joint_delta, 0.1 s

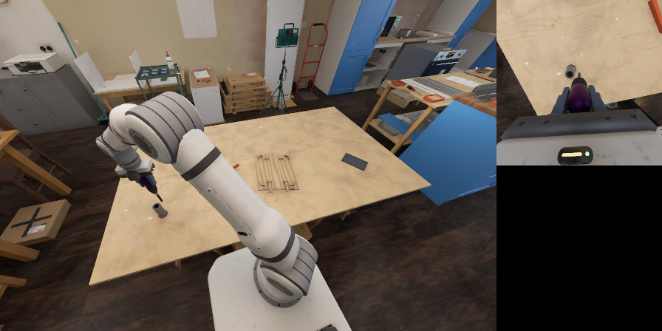R joints -41 38 85 -2 57 -127, 520 392 261, 2 -2 -100, -20 -98 2, 35. Torso joints 554. Base. Head -19 48. Camera -2 125 824, 64 -21 -74, -32 -95 0

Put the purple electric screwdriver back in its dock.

R479515473504496459465 B500500500 E501500
